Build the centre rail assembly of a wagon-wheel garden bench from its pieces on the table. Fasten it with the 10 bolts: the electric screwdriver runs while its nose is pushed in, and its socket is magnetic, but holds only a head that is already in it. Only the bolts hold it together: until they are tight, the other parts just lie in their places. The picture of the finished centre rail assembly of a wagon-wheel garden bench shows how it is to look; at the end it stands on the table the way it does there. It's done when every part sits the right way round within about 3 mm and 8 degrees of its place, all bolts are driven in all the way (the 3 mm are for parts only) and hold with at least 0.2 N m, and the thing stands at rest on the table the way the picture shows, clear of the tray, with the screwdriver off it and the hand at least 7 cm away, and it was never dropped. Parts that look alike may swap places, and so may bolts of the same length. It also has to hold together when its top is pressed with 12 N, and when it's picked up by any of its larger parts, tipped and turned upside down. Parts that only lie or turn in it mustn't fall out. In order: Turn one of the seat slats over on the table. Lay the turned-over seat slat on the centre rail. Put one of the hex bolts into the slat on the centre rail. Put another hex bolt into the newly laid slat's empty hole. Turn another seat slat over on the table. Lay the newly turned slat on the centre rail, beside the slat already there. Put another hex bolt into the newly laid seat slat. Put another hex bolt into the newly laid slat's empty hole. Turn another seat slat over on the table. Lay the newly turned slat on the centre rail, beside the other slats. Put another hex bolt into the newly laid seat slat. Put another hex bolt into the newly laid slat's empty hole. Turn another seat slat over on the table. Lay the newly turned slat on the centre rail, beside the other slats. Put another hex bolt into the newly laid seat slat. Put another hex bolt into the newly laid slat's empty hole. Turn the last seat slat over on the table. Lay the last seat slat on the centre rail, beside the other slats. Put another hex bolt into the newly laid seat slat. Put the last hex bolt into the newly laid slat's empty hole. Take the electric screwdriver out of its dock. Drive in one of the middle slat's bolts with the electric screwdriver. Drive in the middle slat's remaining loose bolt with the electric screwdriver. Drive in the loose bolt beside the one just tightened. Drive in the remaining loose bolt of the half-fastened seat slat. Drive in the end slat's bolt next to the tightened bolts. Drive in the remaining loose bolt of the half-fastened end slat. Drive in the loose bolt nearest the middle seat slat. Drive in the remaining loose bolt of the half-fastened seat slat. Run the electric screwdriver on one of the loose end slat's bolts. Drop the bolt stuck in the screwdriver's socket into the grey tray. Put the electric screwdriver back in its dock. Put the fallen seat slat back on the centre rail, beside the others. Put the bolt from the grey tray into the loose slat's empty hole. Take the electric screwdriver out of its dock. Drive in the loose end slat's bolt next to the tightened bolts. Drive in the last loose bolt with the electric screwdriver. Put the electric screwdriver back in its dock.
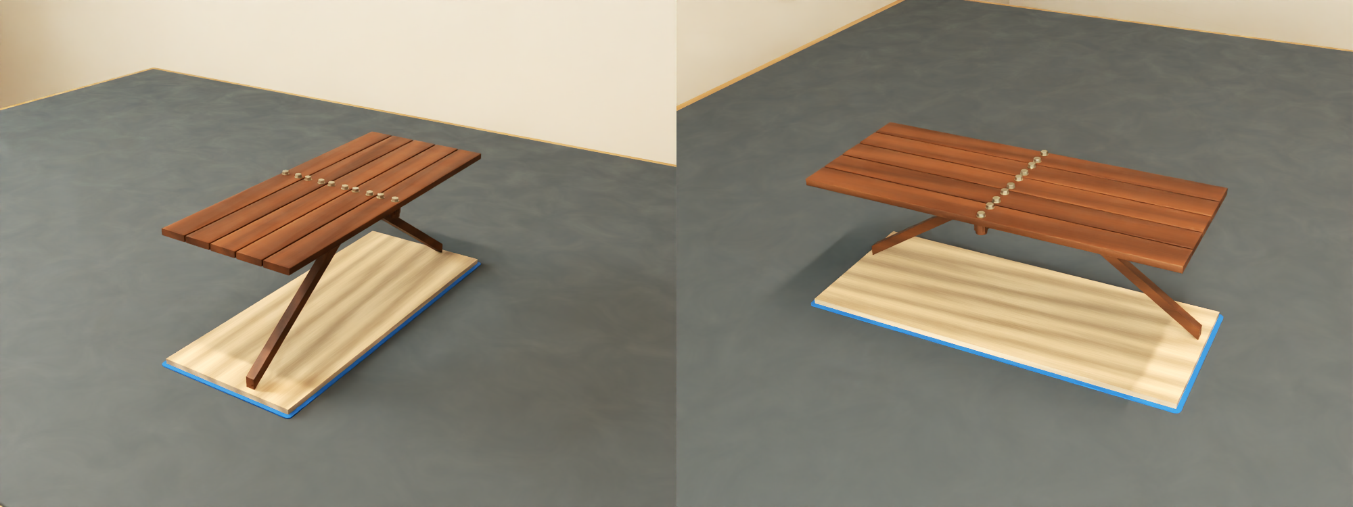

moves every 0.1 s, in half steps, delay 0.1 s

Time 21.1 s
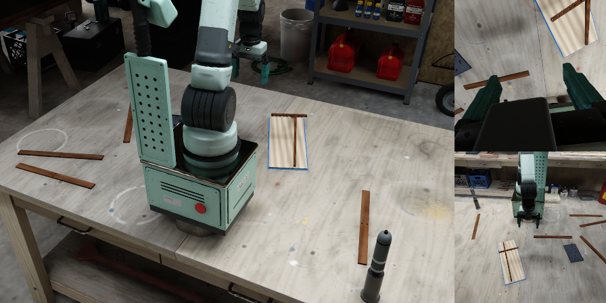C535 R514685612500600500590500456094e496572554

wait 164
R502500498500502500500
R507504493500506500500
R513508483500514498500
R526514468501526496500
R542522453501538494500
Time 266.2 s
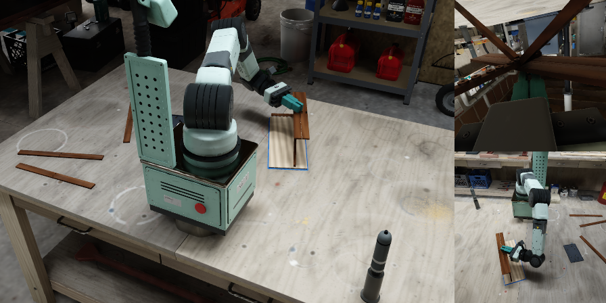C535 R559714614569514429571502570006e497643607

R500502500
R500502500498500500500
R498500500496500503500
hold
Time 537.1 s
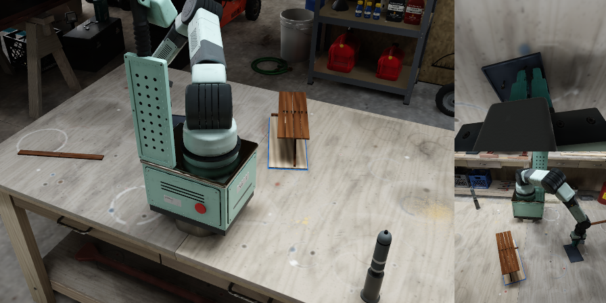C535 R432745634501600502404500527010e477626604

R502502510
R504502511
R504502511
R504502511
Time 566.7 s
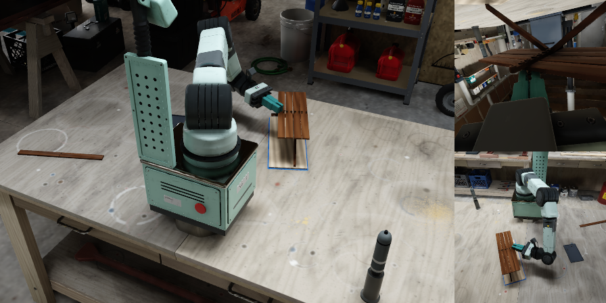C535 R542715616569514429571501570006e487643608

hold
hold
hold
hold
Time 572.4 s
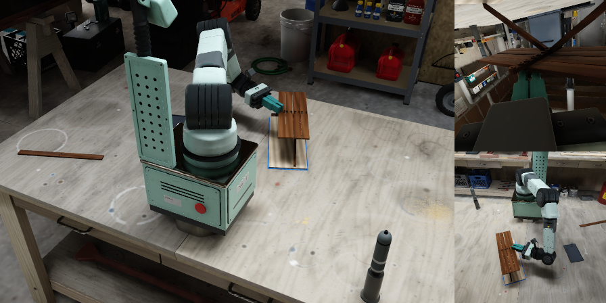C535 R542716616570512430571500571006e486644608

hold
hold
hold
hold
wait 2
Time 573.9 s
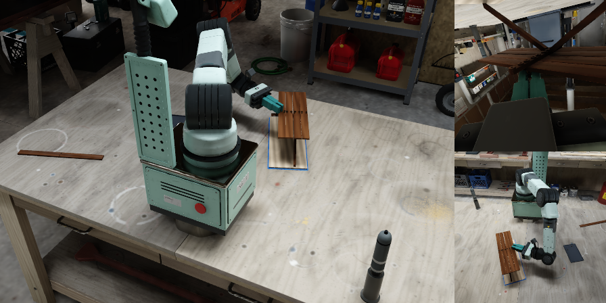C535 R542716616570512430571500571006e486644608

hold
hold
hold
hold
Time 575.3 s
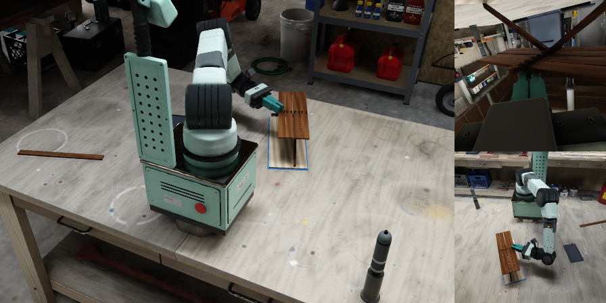C535 R542716616570512430571500571006e486644608

hold
hold
hold
hold
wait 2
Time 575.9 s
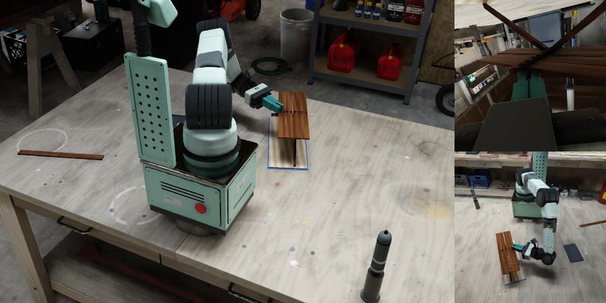C535 R542716616570512430571500571006e486644608

hold
hold
hold
hold
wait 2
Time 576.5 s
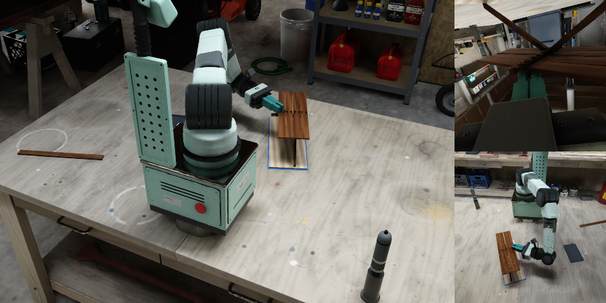C535 R542716616570512430571500571006e486644608

hold
hold
hold
hold
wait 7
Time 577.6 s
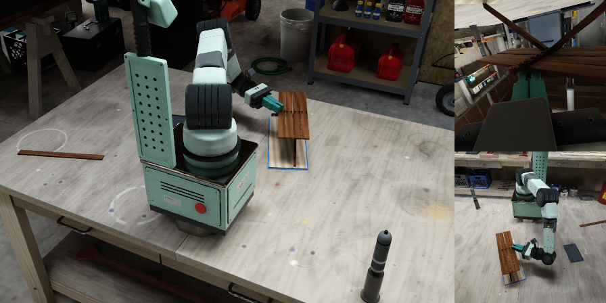C535 R542716616570512430571500571006e486644608

hold
hold
hold
hold
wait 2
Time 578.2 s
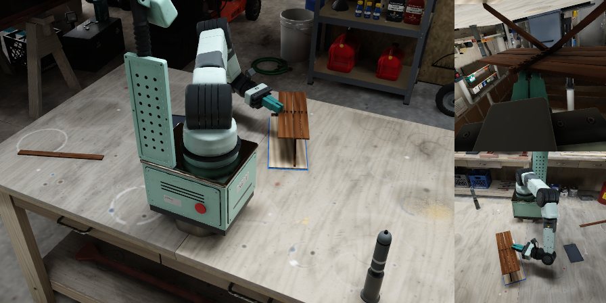C535 R542716616570512430571500571006e486644608

hold
hold
hold
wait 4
R500500502500500500514
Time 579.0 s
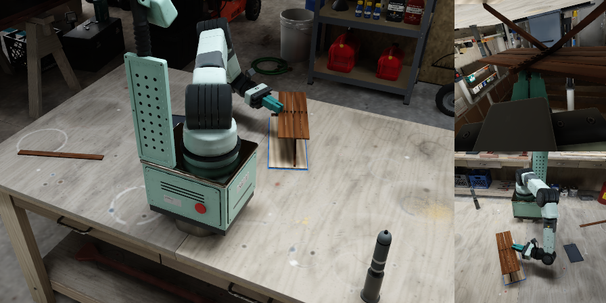C535 R542716616570512430571500571006e486644608

R500500502500500500504
R500498500
R500488498
R496478499500500502500
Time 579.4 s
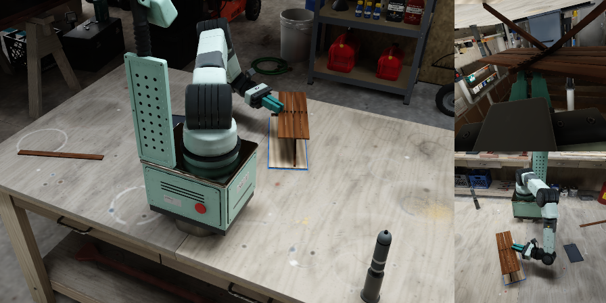C535 R542715616570512430571500571010e486644608

R485464499503502505500
R466462494509504513500
R435476488518508527500
R405494482526512540500
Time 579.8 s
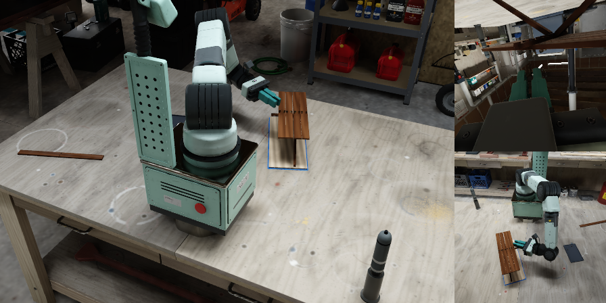C535 R535708614566524429573503569010e484631606

R390510479531516543500
R385518476533518544500
R384522478535520544500
R380526481535520544500
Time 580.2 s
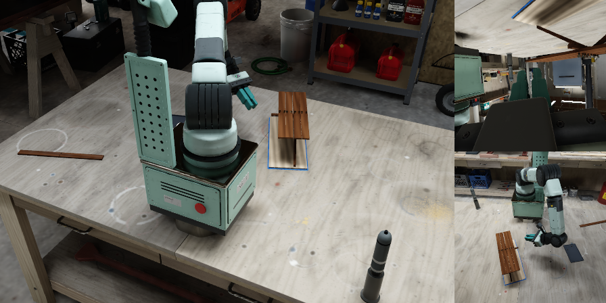C535 R514711610549554431577510563010e484617601

R383528484534518540500
R379528487534516538500
R376524490533514534500
R376520492531512531500
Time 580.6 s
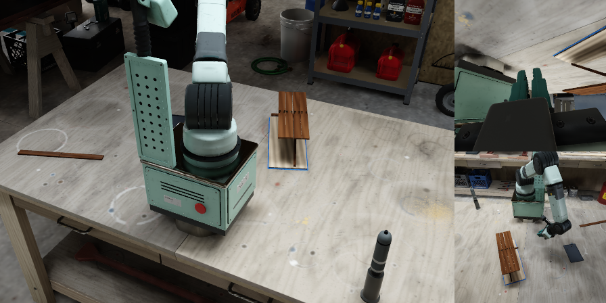C535 R490716607523579443580518557010e486605594

R378520492531512531500
R380520489530510529536
R382522491530508527500
R384522492529506525500
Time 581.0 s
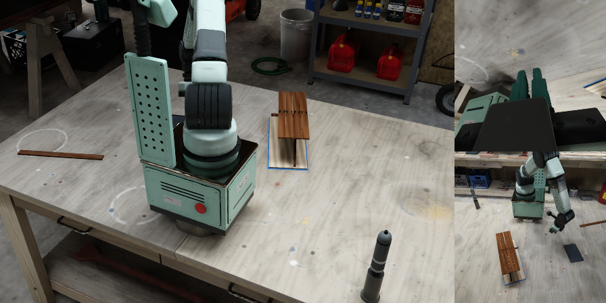C535 R462721605500593463580522556020e483597588

R386520492527506523500
R384518492527504521500
R381516495524500520500
R381514495524496518500
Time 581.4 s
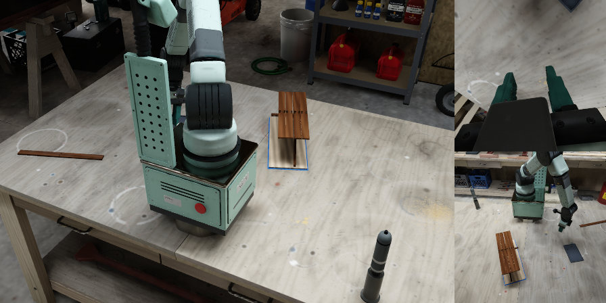C535 R437725603485597481578523558046e475596587

R383514497522494516500
R384516492519490513500
R386518490516484509500
R388520490513480506500
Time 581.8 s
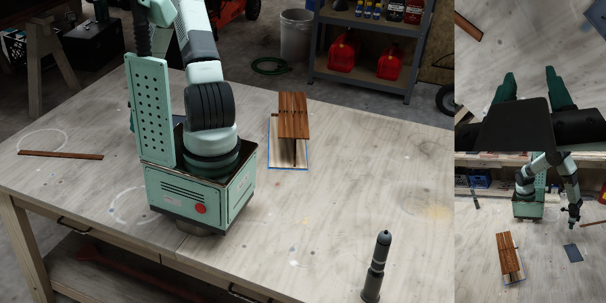C535 R414728601477597493571522567046e461599586

R390518491511476502500
R392518491510470498500
R390514491509464492500
R394510488508460488500
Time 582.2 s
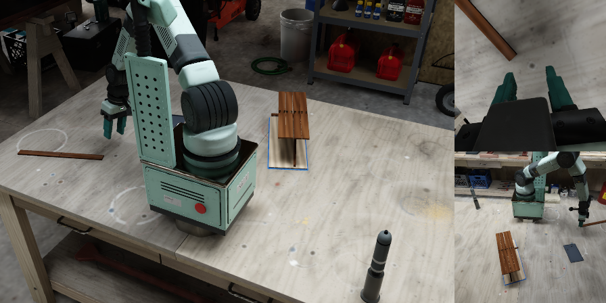C535 R394731599479598495558517580046e447604584

R397510486507456484500
R397512484509452482500
R400516489511454482500
R411522493511460484500
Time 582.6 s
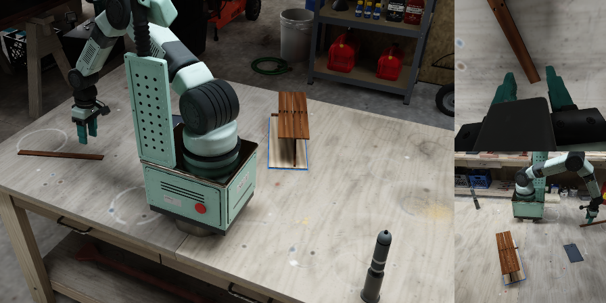C535 R372733597492600496531507595046e429613577

R429530494508468488500
R452534495507478493500
R480532500504490497500
R494524499
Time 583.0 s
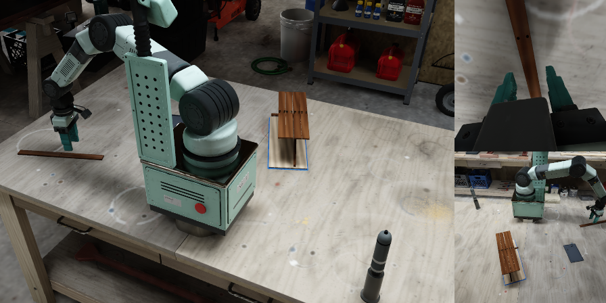C535 R359740595500600500511500599046e417627572

hold
R500502500
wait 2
R500500500
hold
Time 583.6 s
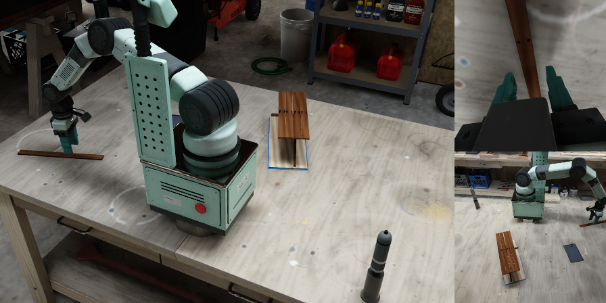C535 R359742595500600500511500599046e415629572

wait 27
R500500500500500500491
R506502499
R514502497
R527504495
R543508491
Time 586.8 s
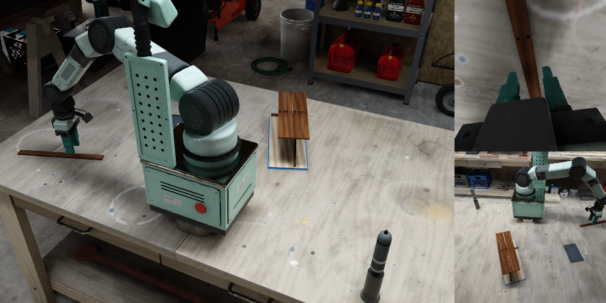C535 R361742595500600500511500599037e416628572

R563514490
R580518490
R580520490
R568520493
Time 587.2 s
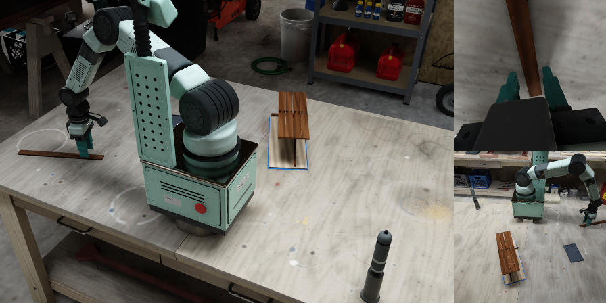C535 R375745593500600500511500599037e420622573

R547518493
R530518496
R514512499
hold
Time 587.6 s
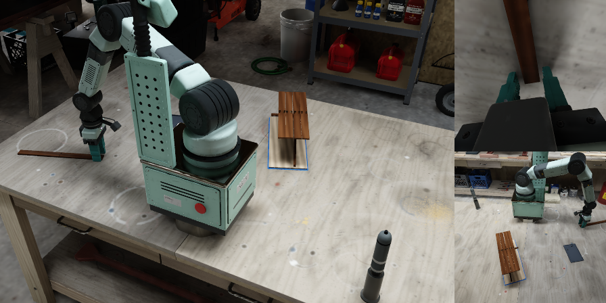C535 R383749592500600500511500599037e422620575

hold
R500500500
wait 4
R498502500
R498504498
R500506498
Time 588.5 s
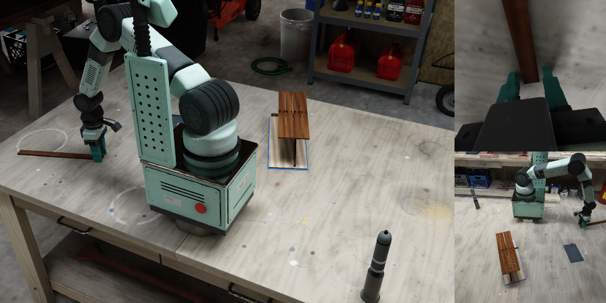C535 R383749592500600500511500599037e422621575

R500506500
hold
R500500500
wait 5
R500500500500500500463
hold
hold
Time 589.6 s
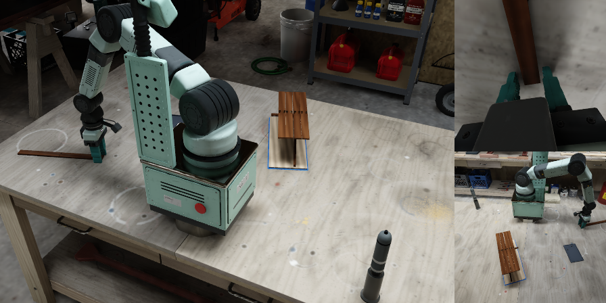C535 R383750592500600500511500599032e422621575

hold
hold
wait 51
R500494500500500498500
R502486500499500496500
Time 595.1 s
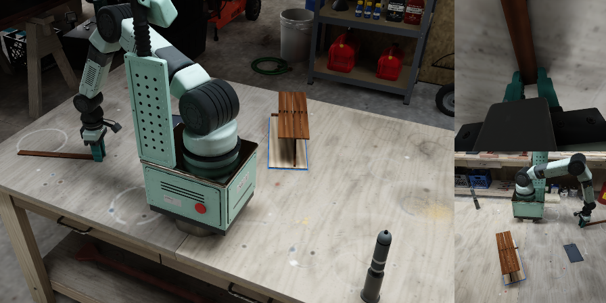C535 R383750592500600500511500599023e422621575

R502468502498500490500
R505450503498500482500
R507428505497500476500
R513412506496500470500
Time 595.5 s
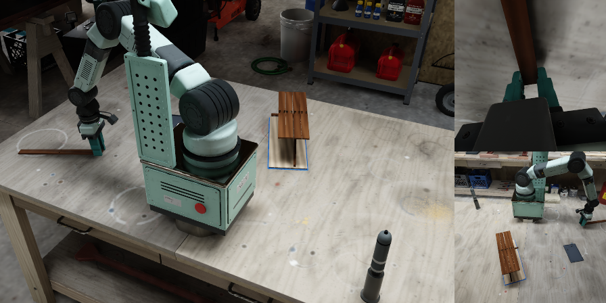C535 R385740593512599499511500599023e422616572

R523400512495498466500
R534396520497494464500
R550396527497492464500
R563398530497490464500
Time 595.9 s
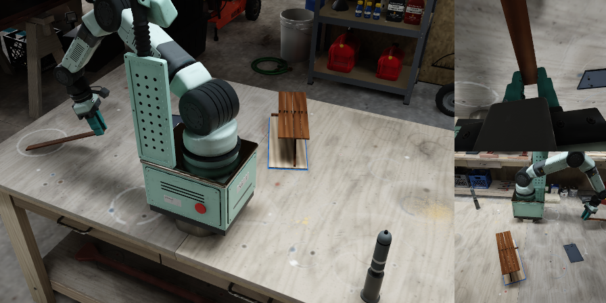C535 R391719596535593498507500600023e424609569

R572406535499486464500
R577416540499484464500
R589422546501482463500
R595430548501482465500
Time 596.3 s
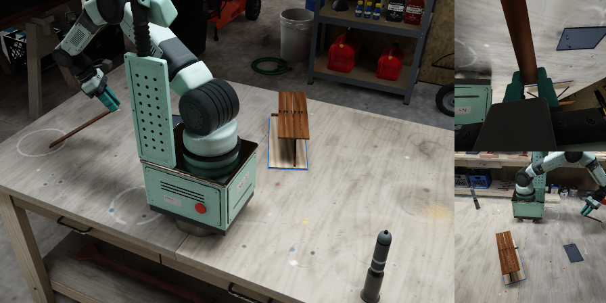C535 R405703603555583501498500600023e427605567

R597434548502480467500
R596440550504480469500
R598446552506478468500
R600452550506478470500
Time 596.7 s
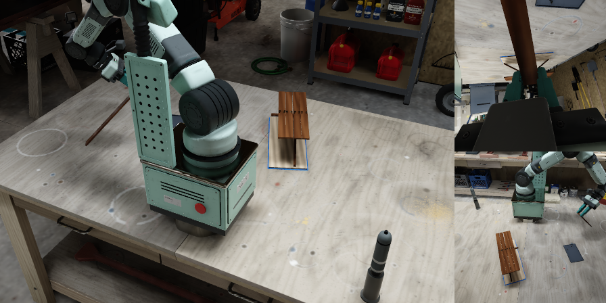C535 R425689613572569512484500599023e431599566

R601456549506478470500
R600456552508478470500
R598456550508476470500
R597456548510476469500
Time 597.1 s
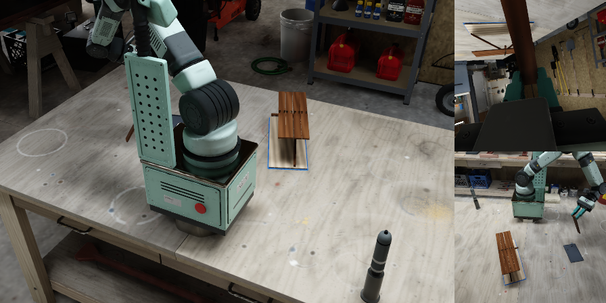C535 R445680624582551527469500595023e436593565

R600460552514474469500
R598466552516474466500
R598476550519472464500
R600490543525470460500
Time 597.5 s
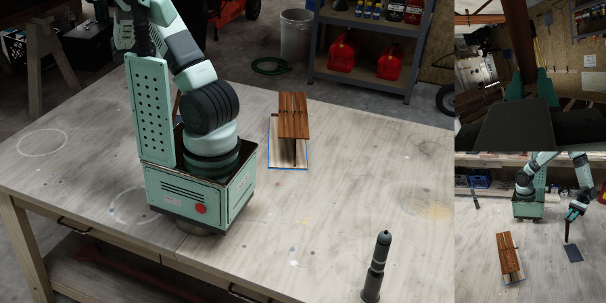C535 R466671634584528546452500588023e440590564

R580504525528470458500e462550526
R552516506528472458500
R506526478531478459500
R468536451531484463500
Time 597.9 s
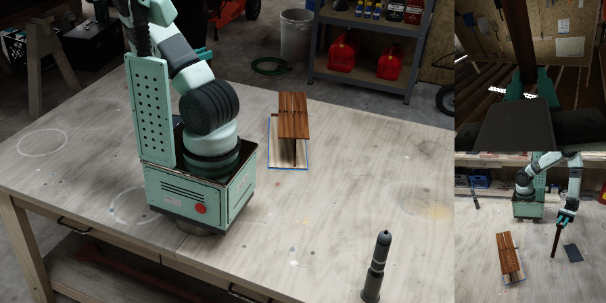C535 R480673637575488565434500576023e430604571

R436540433523490473500
R424540425513494485500
R420542424500498500500
R422548426485500517500
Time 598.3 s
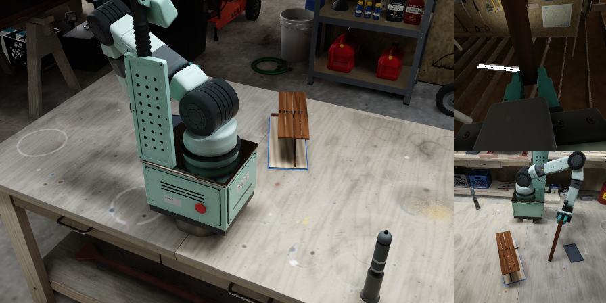C535 R465681623568471567430501572024e416619566

R424554425471502530500
R429556430461502540500
R437560437456502545500
R442564444455500550500
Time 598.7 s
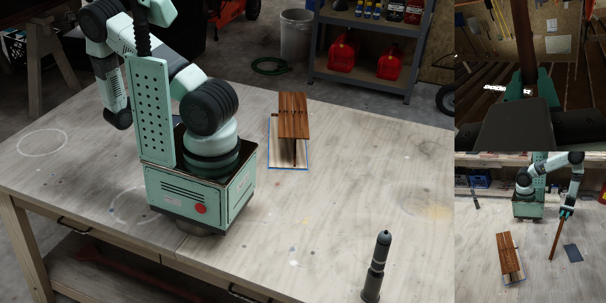C535 R452691610572499570430501572024e415613559

R449568451453500550500
R455568456453500550500
R460568461454500548500
R460570463453500550500
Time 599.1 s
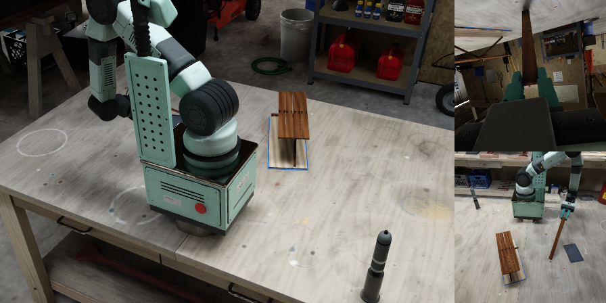C535 R442705599564544562430500572024e423601558

R465572466453500550500
R467572468451500551500
R469576469453500550500
R470580471453502550500
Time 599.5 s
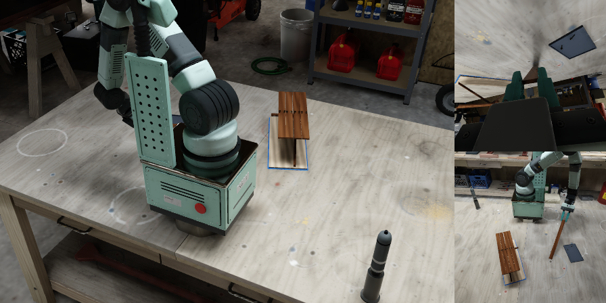C535 R435719592543580541430500572024e433595564

R475590474454500548500
R482598481456500547500
R489592488463500540500
R495582493471500530500e518560560
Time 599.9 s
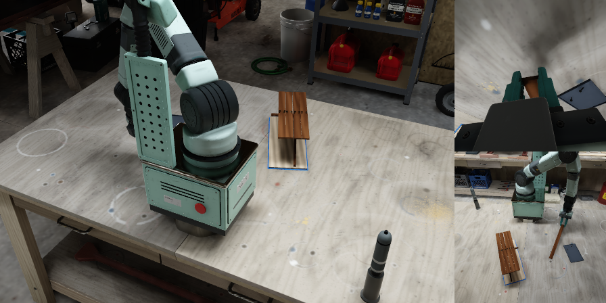C535 R430738587513598513430500572024e442600577

R497564496480500520500
R500540498488502513500
R500520498
hold
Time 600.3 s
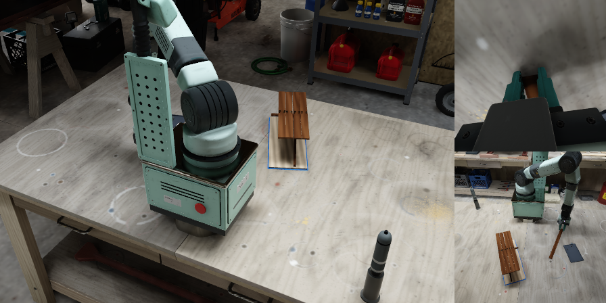C535 R429749586500600501431500572023e445610587

R500502500498500500500
hold
hold
hold
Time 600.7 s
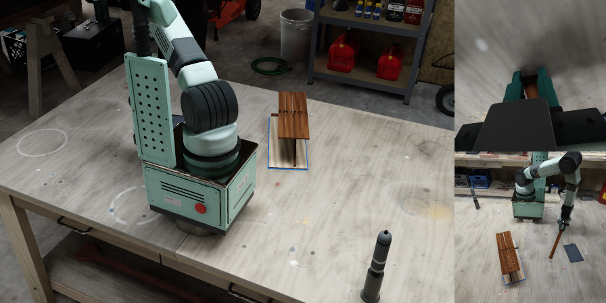C535 R429750586500600500431500572023e445611587

hold
hold
R500500500500500502515
R500500500500500502514
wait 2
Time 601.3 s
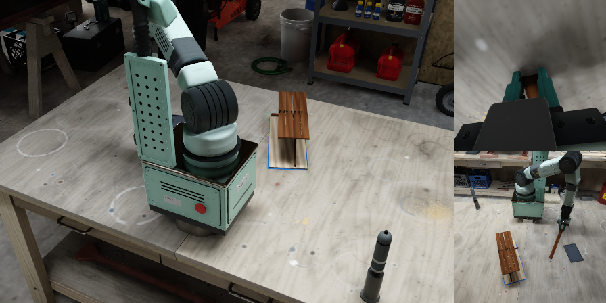C535 R429750586500600500431499572037e445611587

hold
hold
R502500502
R509498506
R518496517
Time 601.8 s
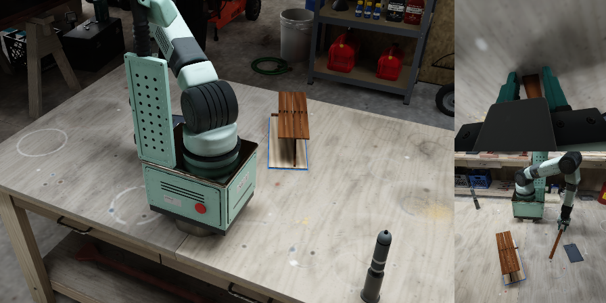C535 R430750587499600500431500572037e445611587

R531494533
R542496547
R555498561
R559502562
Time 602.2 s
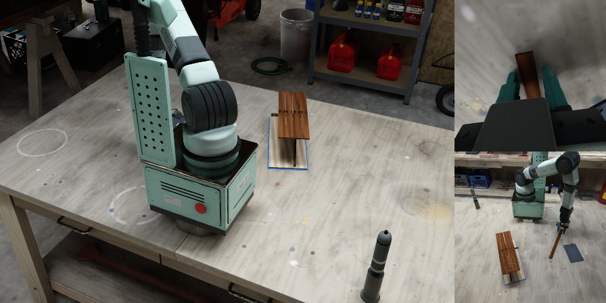C535 R436749594499600500431499572037e450610589

R553502553
R542502537
R527500521
R516500511
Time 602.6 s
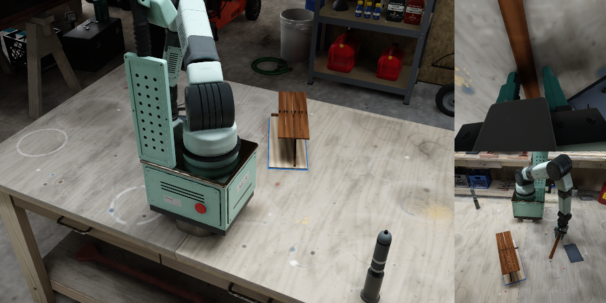C535 R446749604499600500431500572037e467612596

R507500505
hold
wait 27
R500502500
R500502498500498500500
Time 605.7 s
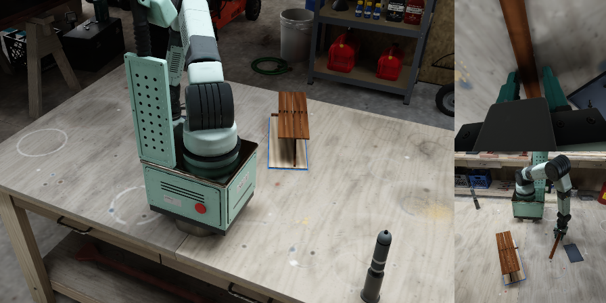C535 R448749605499600500431499572037e470612597

R500504498
R502504500
R502504500
R500504500
